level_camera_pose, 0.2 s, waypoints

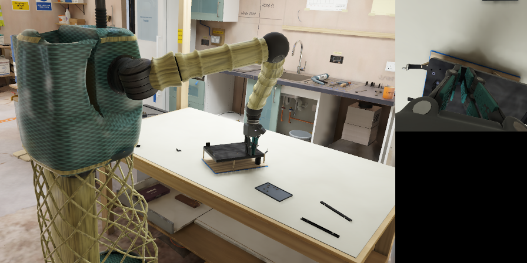R 309 704 1698, 2 100 -3, -93 0 -36, 13. Base. Camera 800, 1 34 94, 100 -4 0
R577676675502600497407500464013 B500500500

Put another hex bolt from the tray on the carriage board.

R577674674502600497407500463013
